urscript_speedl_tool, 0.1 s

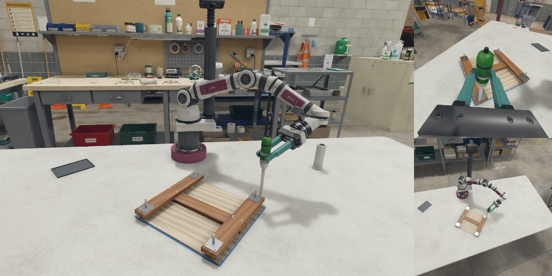R 185 328 703, -81 41 -42, -46 0 89, 31. Camera 1278, 1 36 93, 100 -2 0

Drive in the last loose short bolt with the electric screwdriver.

speedl(in_tool([-0.014, 0.000, 0.008, 0.00, 0.00, 0.00]), a=5)
rq_move(255)
